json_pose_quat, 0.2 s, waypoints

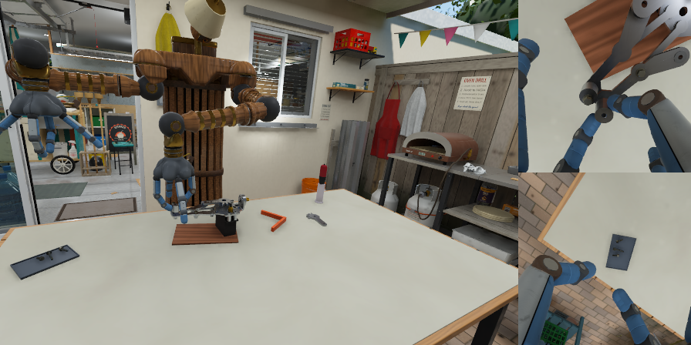R 563 -551 337, 0 0 -100, 100 0 0, 39, tips 0 -30 179, 146 0 157, 1 29 178, -146 0 157. L 669 -169 159, 0 2 -100, -15 99 2, 19, tips 0 18 178, 116 0 177, 0 -21 178, -115 0 177. Base. Camera 1549 -221 540, -89 36 -27, 36 93 7
{"right": {"position": [0.563, -0.551, 0.337], "rotation": [0.001, 0.707, 0.708, 0.001], "gripper": 0.039, "thumb": [0.000, -0.030, 0.179], "index": [0.146, 0.000, 0.157], "middle": [0.001, 0.029, 0.178], "ring": [-0.146, 0.000, 0.157]}, "left": {"position": [0.669, -0.169, 0.159], "rotation": [0.000, -0.076, 0.997, 0.012], "gripper": 0.019, "thumb": [0.000, 0.018, 0.178], "index": [0.116, 0.000, 0.177], "middle": [0.000, -0.021, 0.178], "ring": [-0.115, 0.000, 0.177]}, "base": [0.000, 0.000, 0.000]}

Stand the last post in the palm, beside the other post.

{"right": {"thumb": [0.000, -0.030, 0.178], "index": [0.146, 0.000, 0.158], "middle": [0.001, 0.028, 0.179], "ring": [-0.146, 0.000, 0.158]}, "left": {"position": [0.668, -0.169, 0.152], "rotation": [0.001, -0.076, 0.997, 0.011], "gripper": 0.005, "thumb": [0.000, 0.010, 0.174], "index": [0.116, 0.000, 0.176], "middle": [-0.001, -0.011, 0.173]}}
